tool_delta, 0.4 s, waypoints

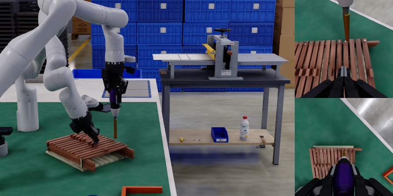R -126 431 1730, 0 100 0, 68 0 -73, 34. L -205 581 1668, 34 85 41, 68 9 -73, 0. Camera 669, 0 24 97, 100 0 0

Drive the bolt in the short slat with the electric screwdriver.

R501493503500500500490 L498500504500500500501
